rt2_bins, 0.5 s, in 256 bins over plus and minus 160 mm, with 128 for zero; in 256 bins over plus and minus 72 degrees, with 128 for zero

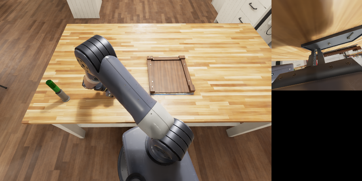R 431 123 779, -6 -79 -61, 100 -8 0, 8. Base. Camera 7 140 1480, 50 -11 -86, -22 -98 0

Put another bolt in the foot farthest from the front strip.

0 128 128 127 129 128 128 255 128 128 128
